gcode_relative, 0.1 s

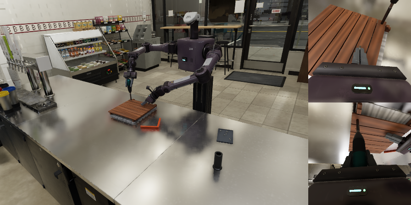R 574 -310 187, 50 29 -82, -50 87 1, 36. L 566 -143 56, 39 -68 -62, -87 -50 0, 2. Base. Camera 1480 1051 751, -60 -68 -42, -73 68 -6

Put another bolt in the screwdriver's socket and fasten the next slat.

T1 G91 G1 X-0.4 Y0.3 Z12.1 A0.0 B0.0 C0.0 S26.4
T2 G91 G1 X-0.3 Y0.2 Z-0.4 A0.0 B0.0 C0.0 S0.4
